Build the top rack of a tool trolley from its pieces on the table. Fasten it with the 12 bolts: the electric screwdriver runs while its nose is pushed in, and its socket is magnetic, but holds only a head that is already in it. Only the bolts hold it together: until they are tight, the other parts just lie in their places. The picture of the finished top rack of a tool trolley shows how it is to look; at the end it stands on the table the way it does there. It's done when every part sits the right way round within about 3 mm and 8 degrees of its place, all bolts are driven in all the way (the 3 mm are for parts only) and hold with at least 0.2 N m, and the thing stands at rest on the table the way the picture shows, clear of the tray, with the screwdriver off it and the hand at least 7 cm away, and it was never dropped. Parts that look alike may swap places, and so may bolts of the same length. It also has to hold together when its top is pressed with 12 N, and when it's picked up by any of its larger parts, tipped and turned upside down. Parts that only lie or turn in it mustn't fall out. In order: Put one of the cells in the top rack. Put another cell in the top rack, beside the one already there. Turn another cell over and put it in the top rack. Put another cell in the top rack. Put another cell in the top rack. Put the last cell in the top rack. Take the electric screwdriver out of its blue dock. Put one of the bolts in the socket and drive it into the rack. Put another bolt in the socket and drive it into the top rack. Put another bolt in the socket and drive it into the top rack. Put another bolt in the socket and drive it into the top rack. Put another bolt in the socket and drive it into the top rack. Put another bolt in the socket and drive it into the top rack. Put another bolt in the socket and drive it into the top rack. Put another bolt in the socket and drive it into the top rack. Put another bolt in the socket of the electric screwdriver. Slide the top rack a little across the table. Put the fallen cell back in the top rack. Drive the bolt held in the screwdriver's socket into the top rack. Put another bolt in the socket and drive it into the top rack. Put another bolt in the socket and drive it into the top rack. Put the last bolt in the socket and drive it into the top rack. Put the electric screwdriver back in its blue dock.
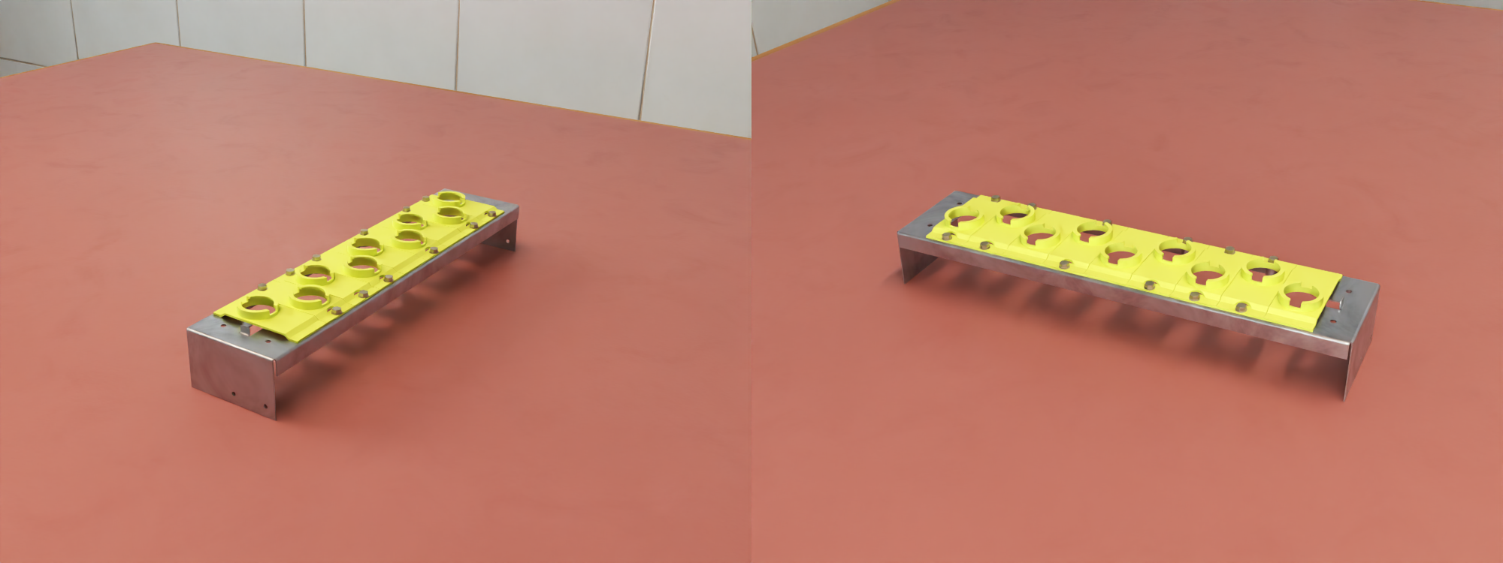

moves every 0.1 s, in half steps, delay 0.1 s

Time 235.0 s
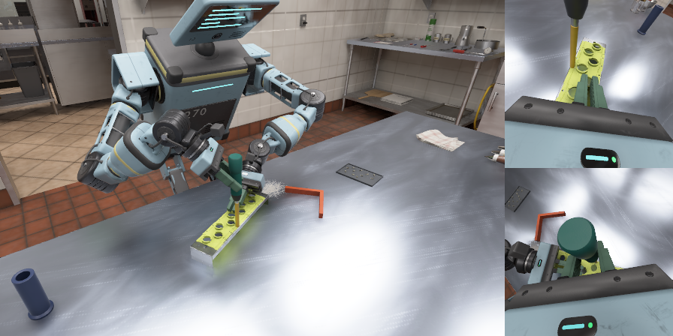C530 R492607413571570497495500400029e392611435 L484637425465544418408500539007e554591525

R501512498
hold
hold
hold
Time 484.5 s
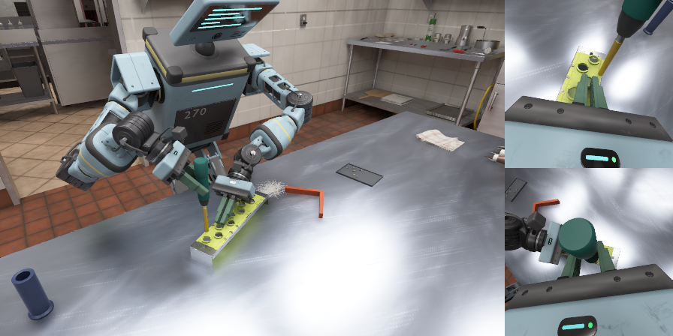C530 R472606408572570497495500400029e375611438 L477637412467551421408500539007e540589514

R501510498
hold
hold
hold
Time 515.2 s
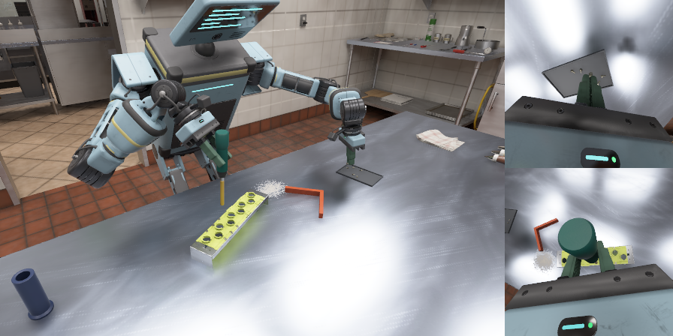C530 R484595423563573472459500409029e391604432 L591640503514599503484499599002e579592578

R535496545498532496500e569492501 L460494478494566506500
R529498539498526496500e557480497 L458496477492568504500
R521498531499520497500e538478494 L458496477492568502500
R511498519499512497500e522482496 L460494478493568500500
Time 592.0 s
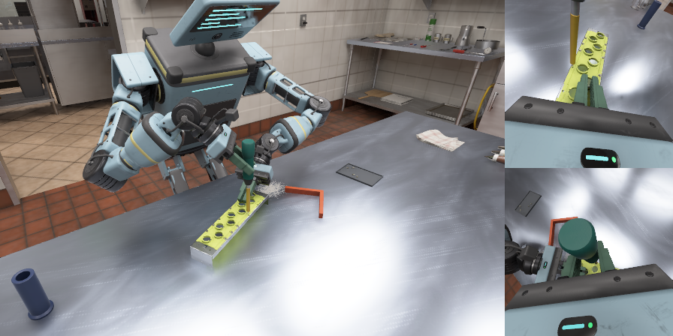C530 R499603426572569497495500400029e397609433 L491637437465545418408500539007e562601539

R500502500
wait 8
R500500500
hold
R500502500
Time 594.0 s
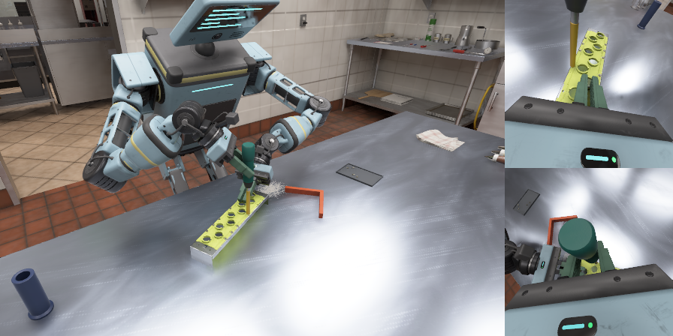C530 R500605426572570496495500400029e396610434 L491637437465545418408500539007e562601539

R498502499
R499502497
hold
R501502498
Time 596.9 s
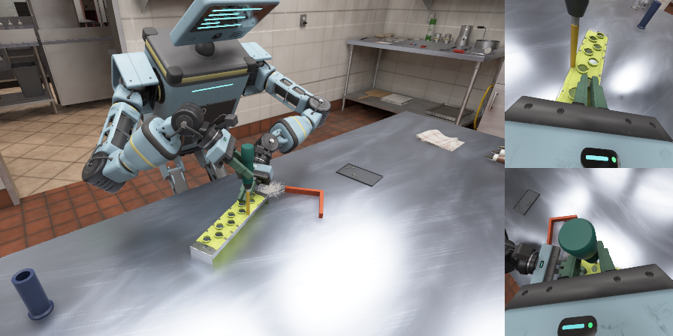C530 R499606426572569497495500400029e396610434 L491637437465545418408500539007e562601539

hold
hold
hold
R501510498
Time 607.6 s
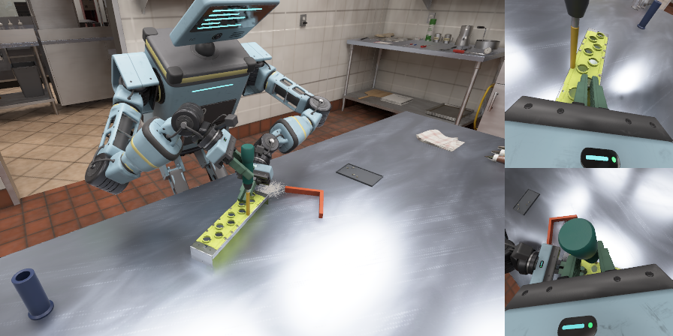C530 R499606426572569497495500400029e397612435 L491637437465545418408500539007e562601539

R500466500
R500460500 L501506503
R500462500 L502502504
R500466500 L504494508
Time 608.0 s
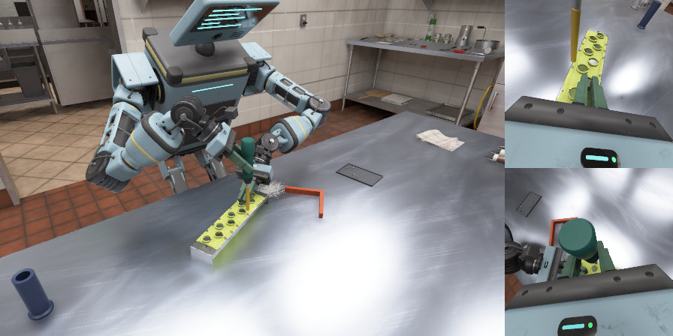C530 R499600426572569496495500400029e399609434 L491637437465545418408500539007e562601539

R500474500 L507484514
R502484501 L509470523
R500492500 L516464534
L522464543503500502500
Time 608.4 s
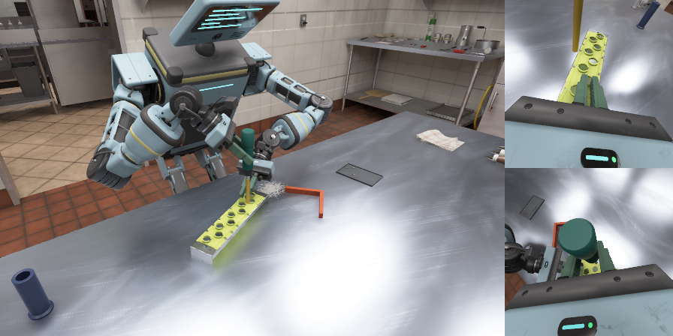C530 R499595426572569496495500400029e401606432 L493634440466546418408500539007e565598541

L533470548510496507500
L546480550518492512500
L564494552527486521500
L576504556534480525500e533452563
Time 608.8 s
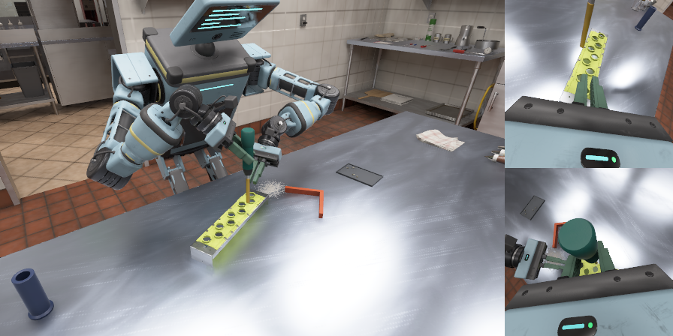C530 R499594426572569497495500400029e401606432 L500627451466550421407492535007e572590550

L584512558540476527500
L587514558543474526500
R499500502 L589516557543472526500
L590516556542470523500
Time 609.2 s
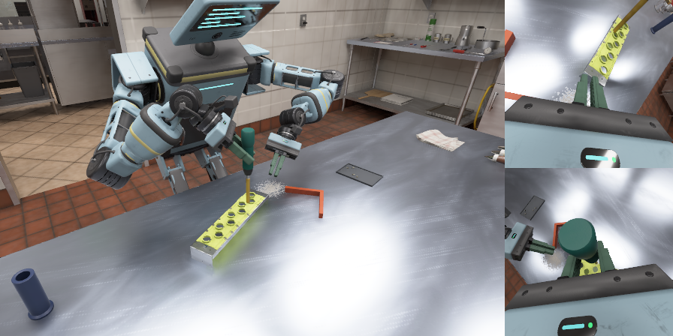C530 R499594426572569496495500400029e401606432 L518629463468565431407467512007e579579564

L592514557543470522500
L592512557542468521500
L586512555538468518500
L583512556538466516500
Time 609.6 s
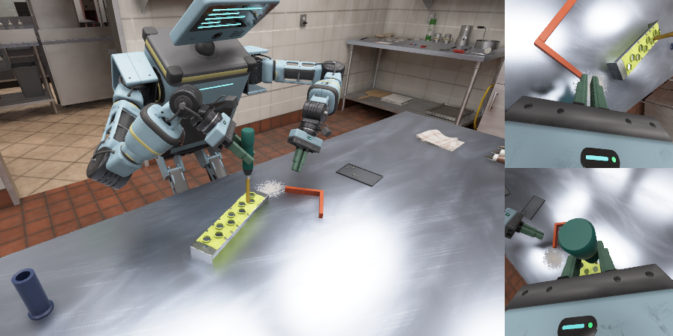C530 R499594426572569496495500400029e401606432 L538632476470579447415452478007e581573576

L585512557539464514500
L589514557540462512500e500484522
L591514558541462511500
L590512560540460508500
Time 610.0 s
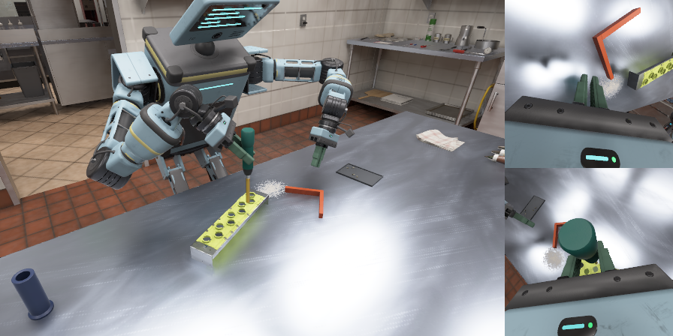C530 R499594426572569496495500400029e401605432 L557635488472589463431455443007e582571584

L589512562540460505500
L590510560539458502500e500488500
L588510559539458502500
L586512555537460498500
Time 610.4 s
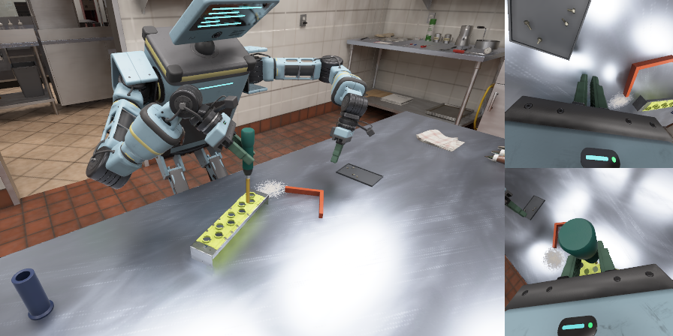C530 R499594426572569496495500400029e400605432 L577637502476596483456474414007e581569586

L573520546531466497500
L555526537524474497500e499500483
Re504504498 L537532524517484497500
L522534514509490497500e501508488
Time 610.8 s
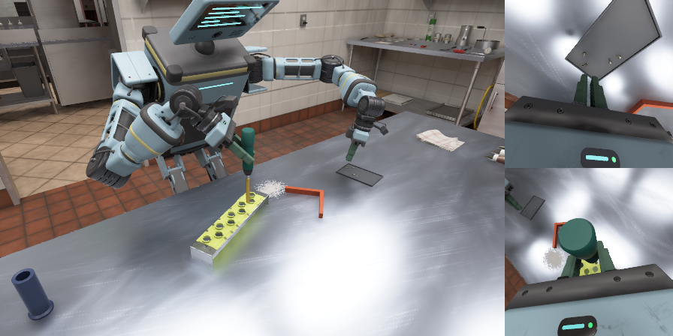C530 R499594426572569496495500400029e400605433 L593641512479598500481496402007e581569583

L510530507
L504514498
hold
L500502500
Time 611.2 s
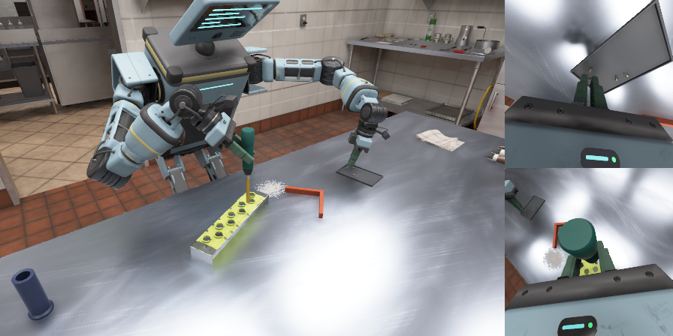C530 R499594426572569496495500400029e401606432 L596647514480598504485500401007e582571581

hold
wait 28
L500500500500498500493
L498502499500484500500
L499502497500468500500
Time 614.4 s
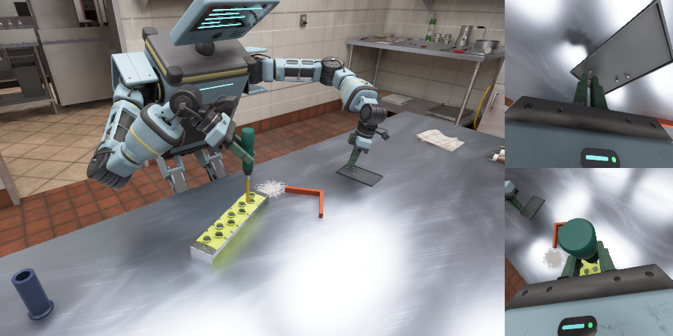C530 R499594426572569496495500400029e401606432 L596647514480598503485500401006e581571581

L501502496500454500500
L499504494500446500500
L501506496500456500500e501496510
L499508497500474500500
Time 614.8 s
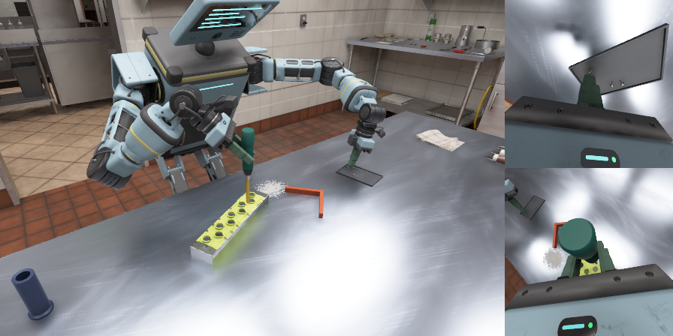C530 R499594426572569496495500400029e401606432 L596648513480598497518500402000e582572584

L499506497
L502504501500498500500
L503502502
L506502502
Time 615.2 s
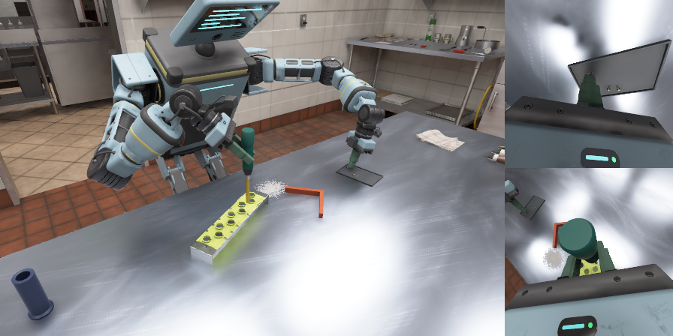C530 R499594426572569496495500400029e401606432 L596649512481598495529501404000e582571584

L511500502
L514500504
L511500505
L508498503500500500514
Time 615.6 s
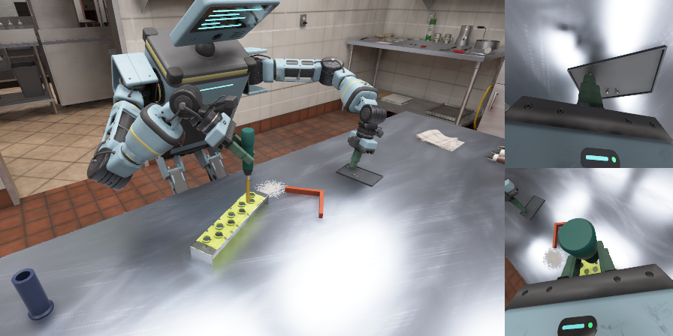C530 R499594426572569496495500400029e401606432 L598649513480598495529501404000e582572584

L503496502500500500509
L498492499
L494490498
L492492497
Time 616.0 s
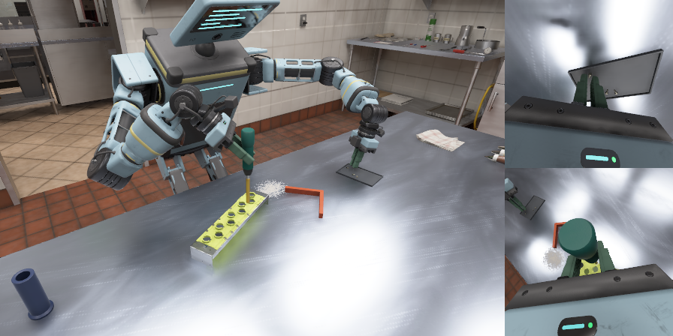C530 R499594426572569496495500400029e401606432 L599649513480598495529501404008e582571584

L494496498
hold
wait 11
L497502501
L496508499
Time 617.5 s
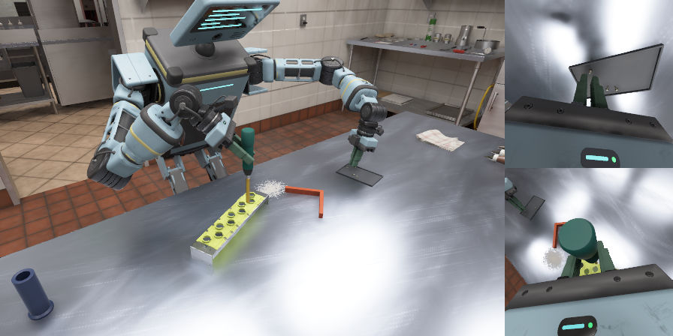C530 R499594426572569496495500400029e401606432 L598648513480598495529501404008e582571584

L496512499500502500500
L496514499
L498512499
L500508500
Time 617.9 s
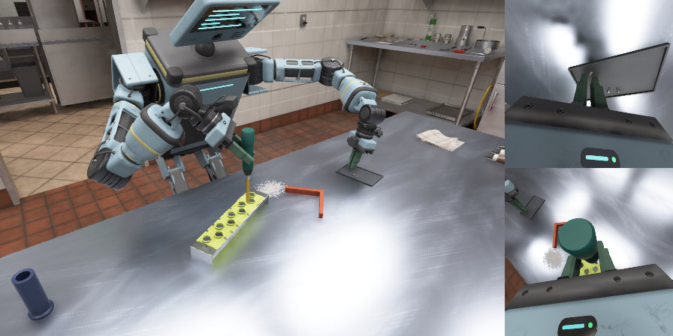C530 R499594426572569496495500400029e401606432 L597650513480598495528501404008e582572584

hold
hold
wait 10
L502500501
hold
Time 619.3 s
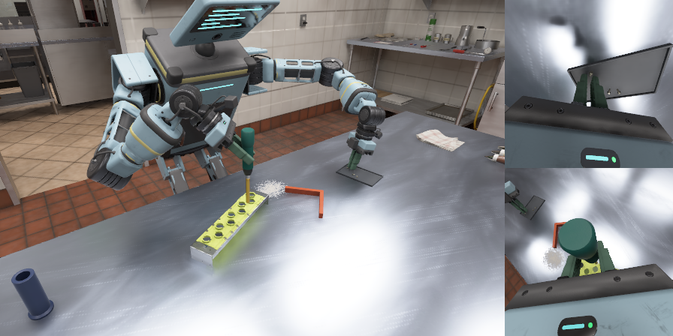C530 R499594426572569496495500400029e401606432 L597651513480598495528500404008e582572584

hold
L502502501500500500503
L502502501500500500503
L501502498498500499496
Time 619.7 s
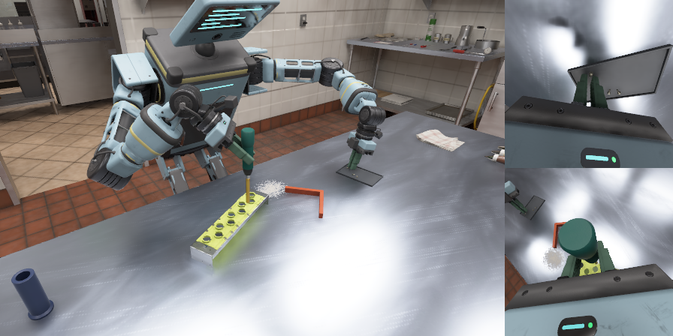C530 R499594426572569496495500400029e401606432 L597651513480598495528501404011e582572584

hold
hold
hold
L500502500502500501495
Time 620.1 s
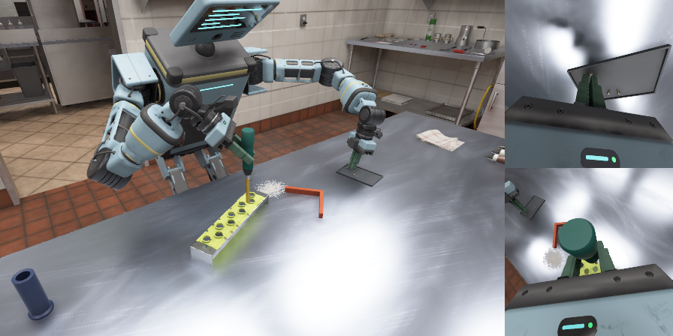C530 R499594426572569496495500400029e401606432 L597651513481598494528500404003e582572584

hold
hold
hold
hold
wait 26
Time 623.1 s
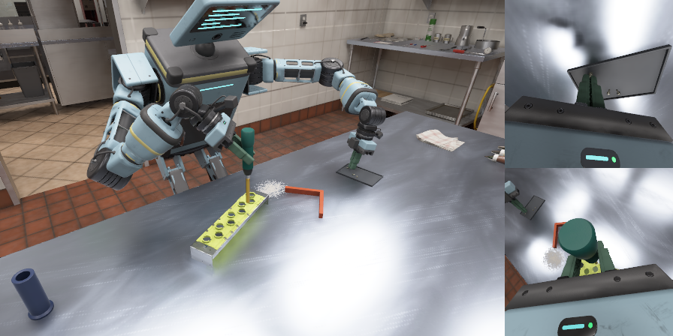C530 R499594426572569496495500400029e401606432 L597651513480598495528501404002e582572584

hold
L500500500
R503498507502506501500 L500492500
R504498515501512503500 L498482499
R507500529499520504500 L492468497496504499500
R510502543501530506500 L484458494493510500500e499480516
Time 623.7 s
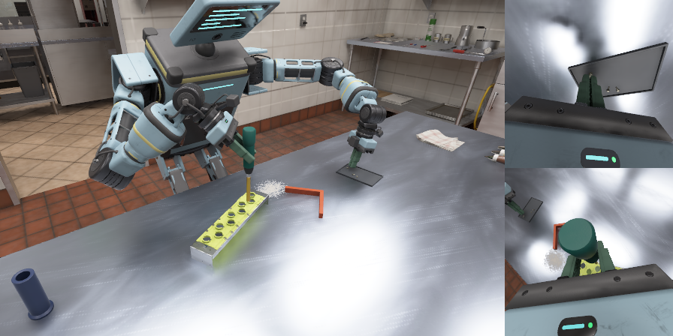C530 R500595428570571492488500401029e402606432 L597648513480598495528500404002e582572584

R513502552501538503500 L469458484486522500500
R513502557501542503500 L452468475477534499500
R515502560500546500500e567492508 L439480469471544497500
R515500560498546496500e567474504 L431486463466548497500
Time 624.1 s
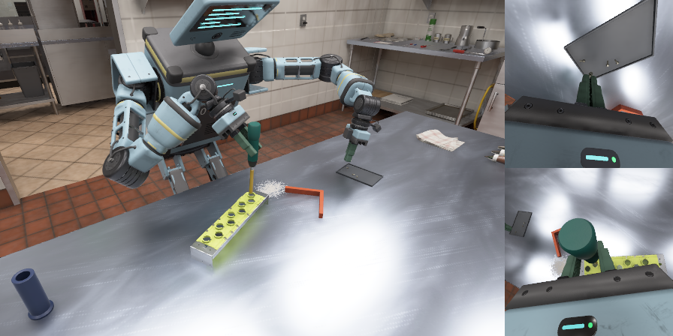C530 R503595440563572472460500408029e411606434 L589640509479597485508487401002e581569589

R512502554498540496500e557466502 L423490461463550494500e499504516
R508502542498532496500e548468503 L418490460462552492500
R506502528499520497500e532476502 L418488457460554488500
R503504517499510497500e514484500 L418490457460552485500
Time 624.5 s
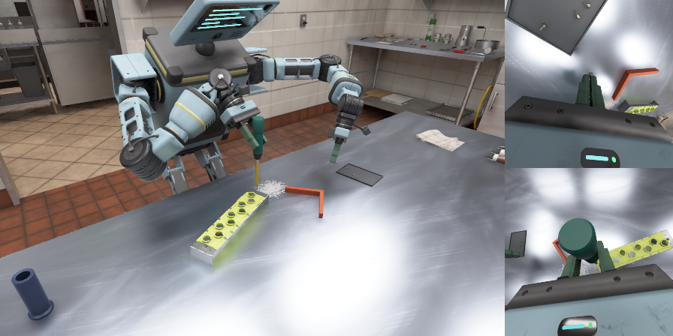C530 R506596450555570454436500423029e424600434 L572638500475591468468461413002e581570592

R502502508 L418488457458550484500
R499500502500502500500 L420488458457550481500
L420490461457548478500
L420488461456544476500
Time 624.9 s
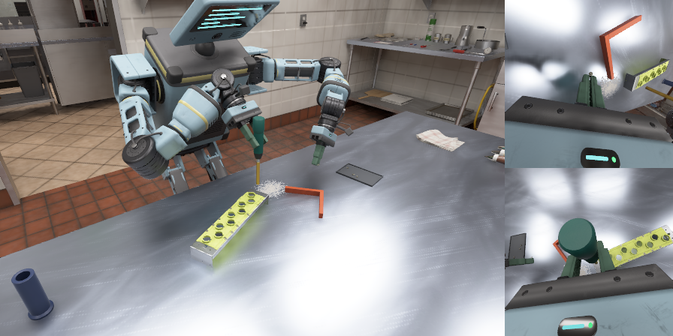C530 R506597452554569452433501426029e426598434 L554635490471582450434446448002e581573592

L422488462459542475500e503506478
Re498498499 L425488462460540473500
L425486462460538471500e499514468
L420484461457536467500
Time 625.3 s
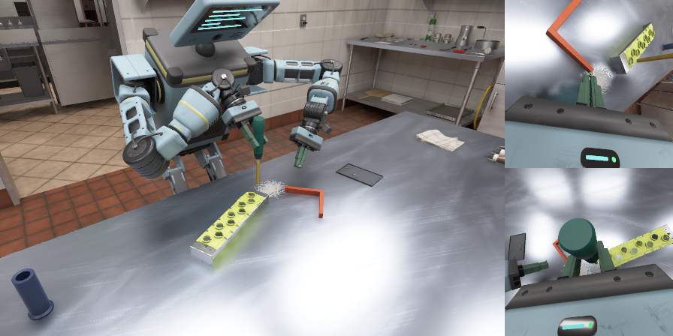C530 R506596452554569452433500426029e427598434 L537632482469570436413452490002e582574588

R499502502 L419490463456536466500
L420486461454534464500
L426492460458528465500
L434500458463522468500
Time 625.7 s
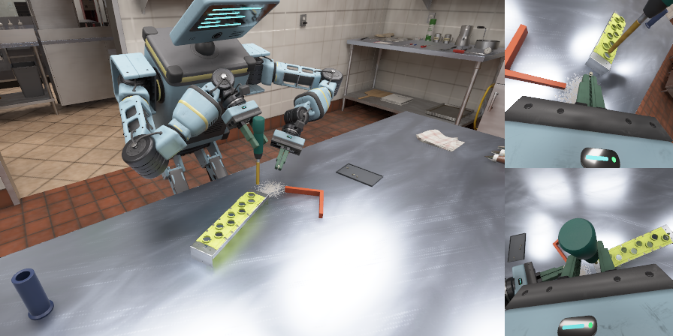C530 R506597452554569452433500426029e426597434 L519630473466555424406479527002e581582579

L445512456474516478500
L458524455483510486500
L471530457
L482528459497502498500
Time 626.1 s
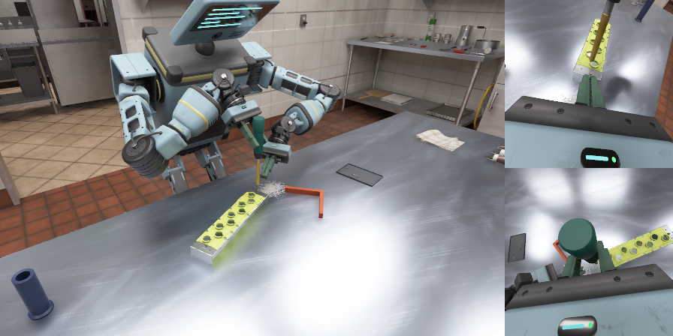C530 R506597452554569452433500426029e426597434 L507633464465546418408499539002e576594568

L487522462
L488516468
L489512476
L494510484
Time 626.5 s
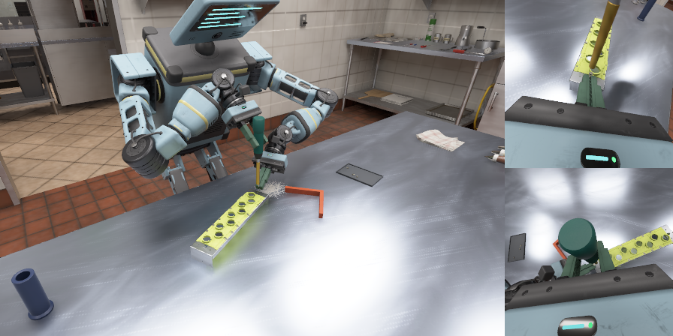C530 R506597452554569452433500426029e426597434 L504638456465546418408500539002e573599560

L497510491
L498508496
L500508500
hold
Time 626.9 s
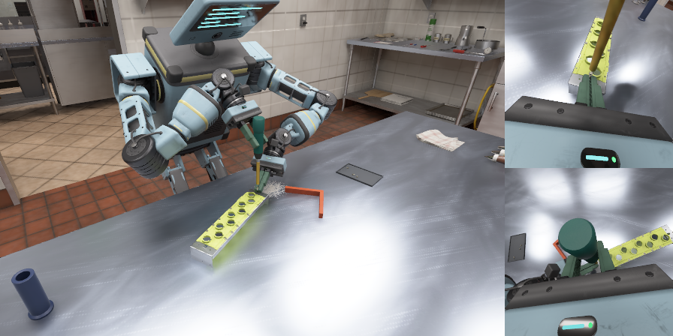C530 R506597452554569452433500426029e426597434 L503639454465545418408500539002e571600557

L500510500503498499500
hold
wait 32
R500500500
R499504497e496496495
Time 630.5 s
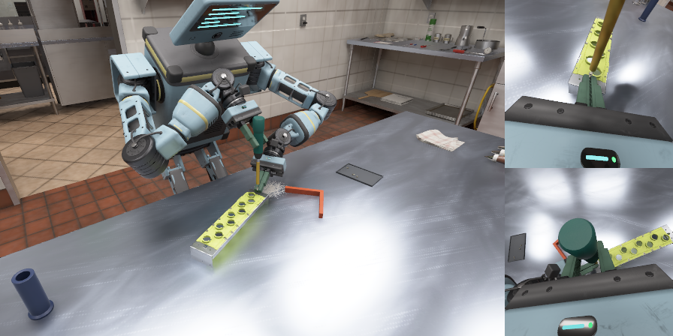C530 R506597452554569452433500426029e426597434 L503639454465545418408500539002e571601558

R499508497e491490492
R497510498e488490492
R497510498e488490492 L502508501
R499508497e491488492
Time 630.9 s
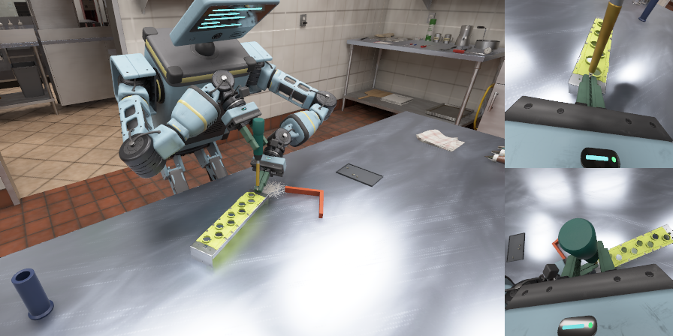C530 R506598452554569452433500426029e424596433 L503639454465545418408500539002e571601557

R500504500
hold
hold
Re497494498
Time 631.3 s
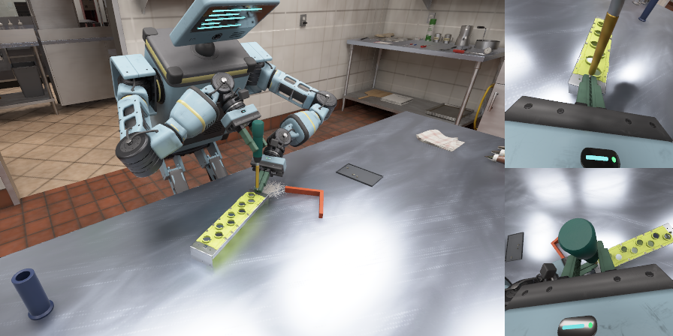C530 R505600451554569452433500426029e423595432 L503639454465545418408500539002e571601557

hold
hold
hold
hold
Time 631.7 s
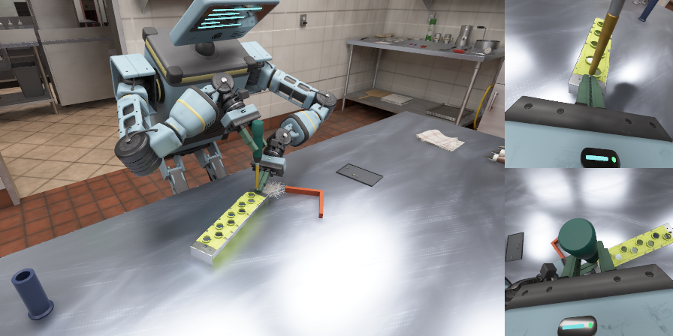C530 R505600451554569452433500426029e423594432 L503639454465545418408500539002e571601557

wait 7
R502500501
R502502501
R501502498
R501504498
R502502497
R503502499
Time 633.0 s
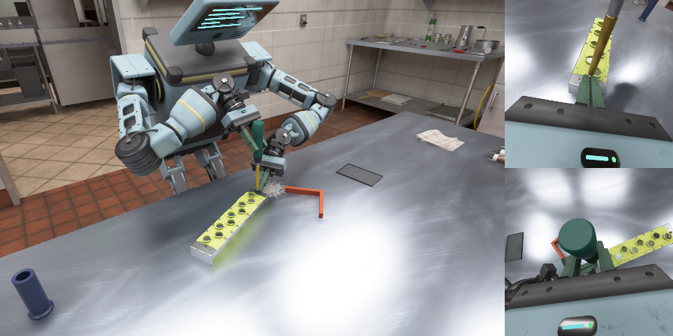C530 R506600451554569452433500426029e423594432 L503639454465545418408500539002e571601557

R502502501
R499500502
R499500502
R498500499
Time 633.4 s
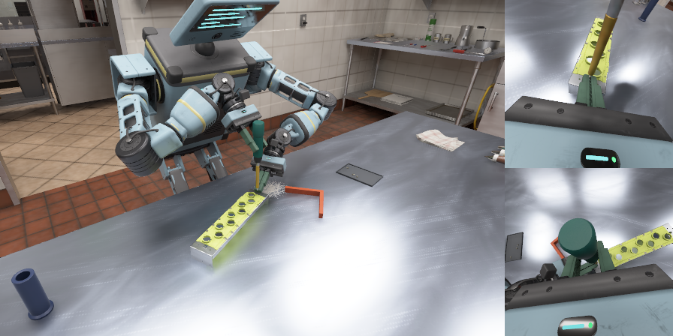C530 R506600452554569452433500426029e423594432 L503639454465545418408500539002e571601557

hold
hold
R501500498500498500500
R502502501500484500500
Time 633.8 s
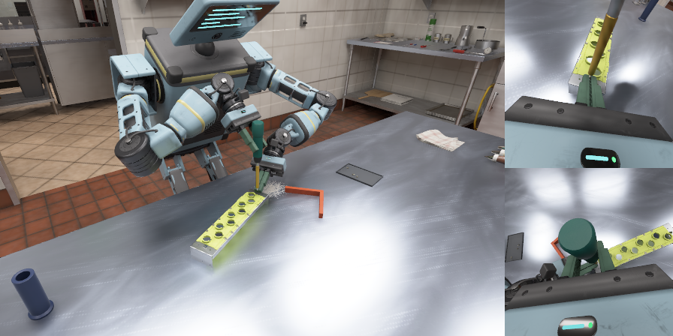C530 R505600451554569452433501426029e423594432 L503639454465545418408500539002e571601557

R503502502500472500500
R502500504500466500500
R502500504500464500500
R502500504500464500500
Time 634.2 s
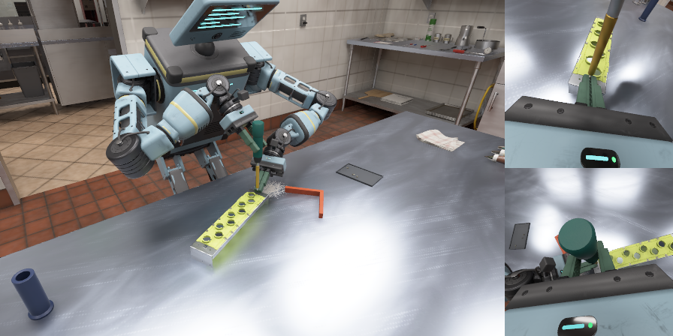C530 R506600452562569462447500415029e417595430 L503639454465545418408500539002e571601557

R502500504500464500500
R502500504502464501500
R501500503502464501500
R501500503500466500500
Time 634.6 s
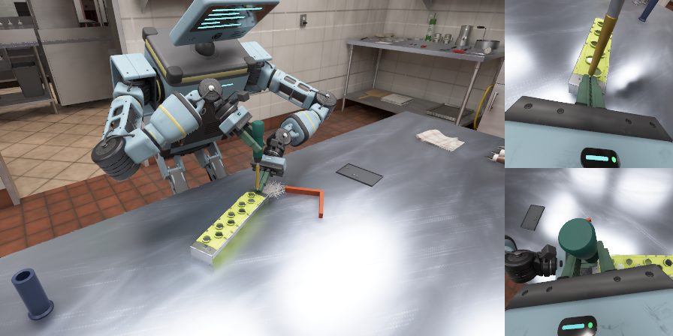C530 R506600453570569481473500404029e408596429 L503639454465545418408500539002e571601557

R501502503500466500500
R499500504500464500500
R501500503500464500500
R501500503499466502500
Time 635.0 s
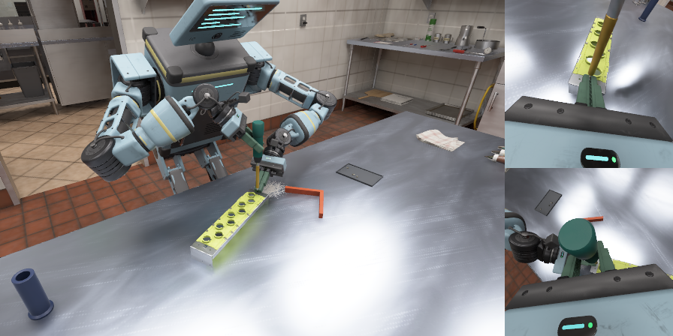C530 R506600454572569500500500400029e402596428 L503639454465545418408500539002e571601557

R499500504500466500500
R498498503500466500500
R498498503500464500500
R498500503500464500500
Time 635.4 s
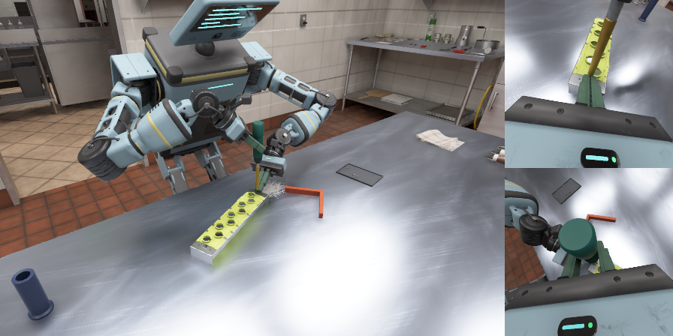C530 R506600455570569519526500404029e400596428 L503639454465545418408500539001e571601558

R498502503500466500500
R498502503500466500500
R499502502499468502500
R499502502499480502500
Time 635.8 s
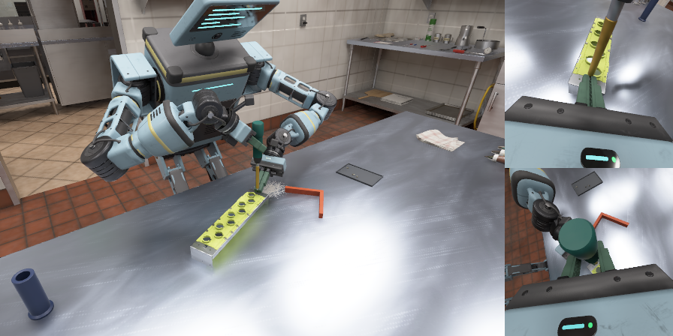C530 R506600455562569537551500414029e402596429 L503639454465545418408500539002e571601557

R500502500
R501502498500504500500
R501502498500510500500
R501500498500512500500
